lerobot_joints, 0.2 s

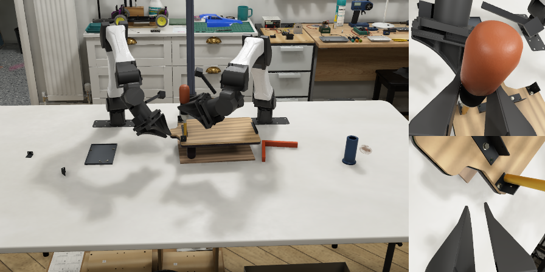R joints 16 8 109 38 62 47, 378 -93 105, 22 56 -80, 34 73 60, 17. L joints 24 33 70 69 28 100, 392 -37 215, -31 -84 -46, -94 34 2, 29. Camera 1876 -40 835, -90 5 -44, 5 100 0
{"right_j1.pos": 16.3, "right_j2.pos": 8.5, "right_j3.pos": 108.7, "right_j4.pos": 38.3, "right_j5.pos": 61.6, "right_j6.pos": 46.9, "right_grip.pos": 23, "left_j1.pos": 24.3, "left_j2.pos": 33.5, "left_j3.pos": 69.9, "left_j4.pos": 68.6, "left_j5.pos": 27.5, "left_j6.pos": 100.2, "left_grip.pos": 39}

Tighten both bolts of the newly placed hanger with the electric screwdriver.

{"right_j1.pos": 16.3, "right_j2.pos": 8.5, "right_j3.pos": 108.7, "right_j4.pos": 38.3, "right_j5.pos": 61.6, "right_j6.pos": 46.9, "right_grip.pos": 24, "left_j1.pos": 24.3, "left_j2.pos": 33.6, "left_j3.pos": 69.9, "left_j4.pos": 68.6, "left_j5.pos": 27.6, "left_j6.pos": 100.2, "left_grip.pos": 26}
